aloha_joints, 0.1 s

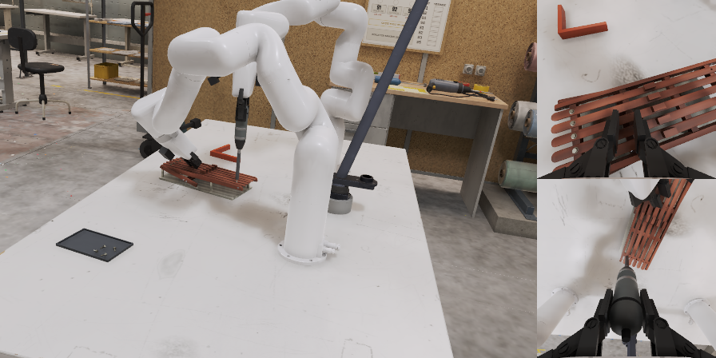R joints 56 -5 0 115 1 69 51, 311 47 273, -1 1 -100, 9 -100 -1, 35. L joints 0 35 28 108 38 54 -124, 478 -12 76, -37 -60 -70, -85 53 0, 20. Camera -16 1429 593, 15 -93 -35, -97 -20 10
[-0.001, 0.603, 0.481, 1.889, 0.656, 0.939, -2.164, 0.22, 0.981, -0.084, -0.002, 2.006, 0.011, 1.211, 0.883, 0.40]

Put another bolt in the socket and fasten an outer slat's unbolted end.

[0.001, 0.609, 0.477, 1.896, 0.654, 0.931, -2.167, 0.22, 0.980, -0.083, -0.002, 2.011, 0.012, 1.205, 0.882, 0.22]
